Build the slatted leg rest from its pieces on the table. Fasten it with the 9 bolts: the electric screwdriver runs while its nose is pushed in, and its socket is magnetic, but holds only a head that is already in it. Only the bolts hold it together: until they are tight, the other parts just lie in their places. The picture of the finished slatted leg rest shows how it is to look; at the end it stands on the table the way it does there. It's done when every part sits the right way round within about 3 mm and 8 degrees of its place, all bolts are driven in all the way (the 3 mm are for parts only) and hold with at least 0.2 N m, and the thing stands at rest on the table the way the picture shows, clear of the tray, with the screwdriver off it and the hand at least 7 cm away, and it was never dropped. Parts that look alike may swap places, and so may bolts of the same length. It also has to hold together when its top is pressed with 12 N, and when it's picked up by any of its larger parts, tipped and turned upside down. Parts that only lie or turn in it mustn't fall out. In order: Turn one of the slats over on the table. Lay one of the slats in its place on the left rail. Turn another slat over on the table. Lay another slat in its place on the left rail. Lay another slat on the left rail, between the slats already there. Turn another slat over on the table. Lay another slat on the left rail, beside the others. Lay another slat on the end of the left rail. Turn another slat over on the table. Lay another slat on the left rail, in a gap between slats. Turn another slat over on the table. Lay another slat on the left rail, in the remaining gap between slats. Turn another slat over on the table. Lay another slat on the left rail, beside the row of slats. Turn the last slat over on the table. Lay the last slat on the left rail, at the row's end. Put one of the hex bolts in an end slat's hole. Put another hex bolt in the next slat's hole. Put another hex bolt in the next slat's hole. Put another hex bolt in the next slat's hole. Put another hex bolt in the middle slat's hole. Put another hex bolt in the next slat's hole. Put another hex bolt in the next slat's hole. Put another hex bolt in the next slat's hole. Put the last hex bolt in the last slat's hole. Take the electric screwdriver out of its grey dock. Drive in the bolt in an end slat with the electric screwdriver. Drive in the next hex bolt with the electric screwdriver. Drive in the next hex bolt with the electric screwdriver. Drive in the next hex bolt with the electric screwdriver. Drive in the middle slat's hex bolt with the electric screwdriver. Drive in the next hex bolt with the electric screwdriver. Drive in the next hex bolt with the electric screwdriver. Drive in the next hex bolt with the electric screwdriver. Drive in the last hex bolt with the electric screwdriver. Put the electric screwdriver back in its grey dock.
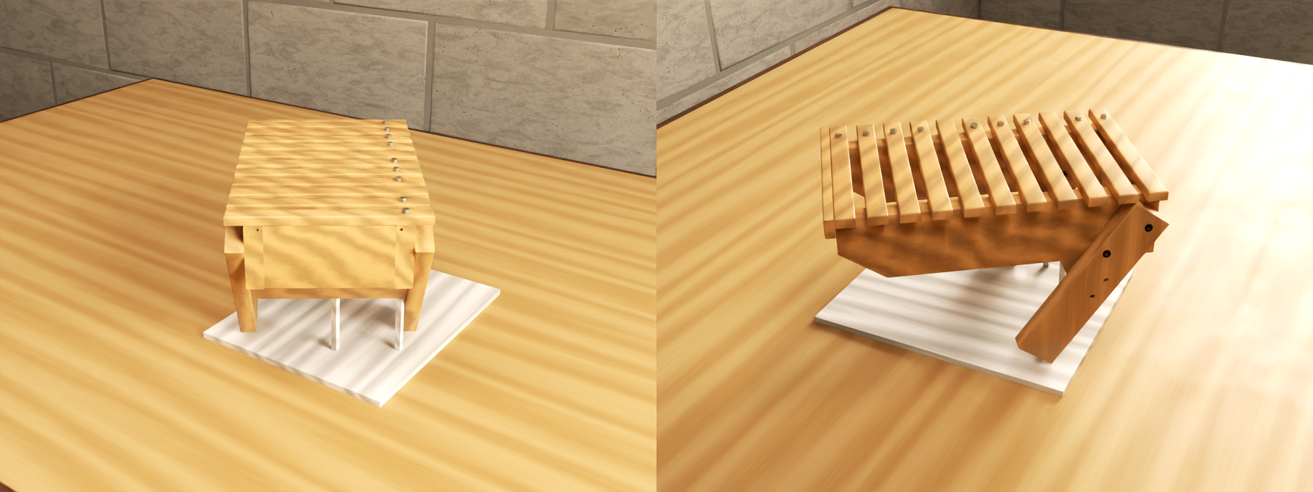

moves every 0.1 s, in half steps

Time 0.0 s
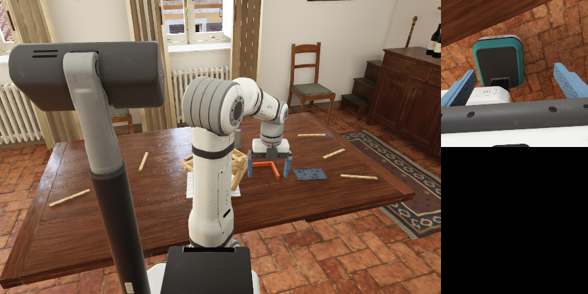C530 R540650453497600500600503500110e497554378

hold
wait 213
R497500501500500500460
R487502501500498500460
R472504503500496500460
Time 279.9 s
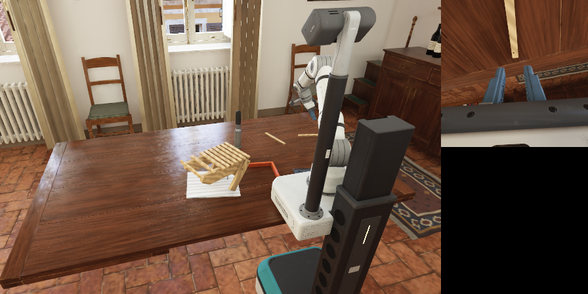C530 R642694658549587499497503600026e613591579

R449548497502500465500
R449546497502500465500
R450544495502500465500
R455546496500500468500
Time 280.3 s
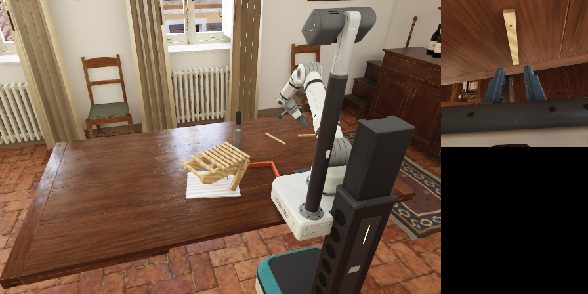C530 R632703657569572500497502600026e601601585

R463546494499500473500
R478544497500500483500
R489542498501500491500
R500534500
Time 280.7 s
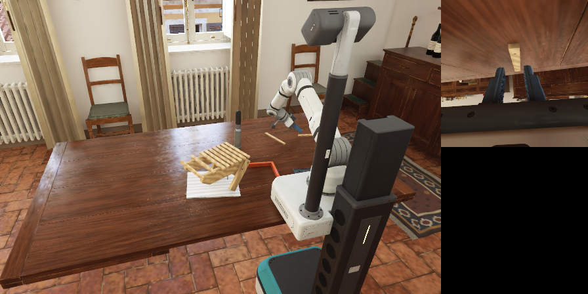C530 R627713657579562500498503600026e594612590

R502526501
hold
R501504498
hold
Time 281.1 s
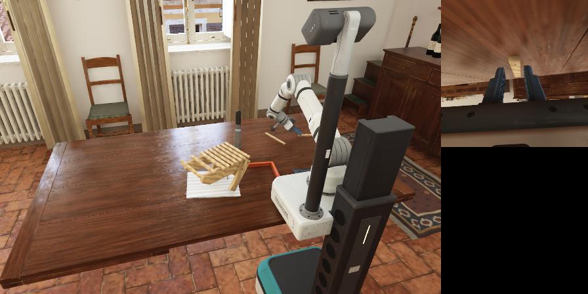C530 R627716657579561500498503600026e594614591

hold
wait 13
R500500500
R499504502
R499512502
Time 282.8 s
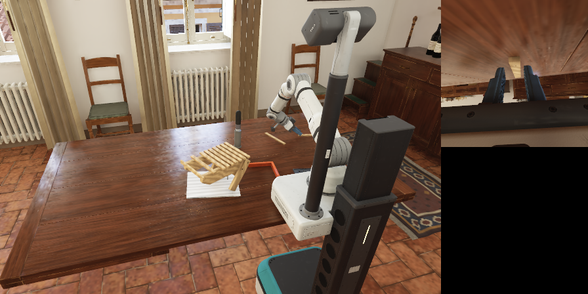C530 R627717657579561500498503600026e594614591

R499514502
R499510502
R499506502
R500504500
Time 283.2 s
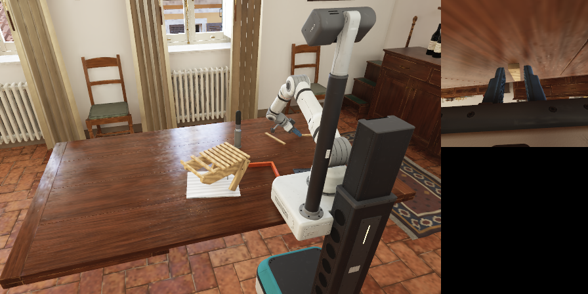C530 R627719657579561500498503600026e594616592

R500502500
hold
R500500500500500500486
hold
hold
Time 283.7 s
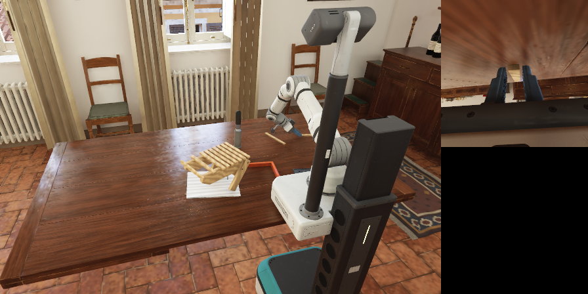C530 R627720657579561500498503600017e594617592

hold
hold
hold
R500500500500500500496
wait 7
R500494500
R500482500501500503500
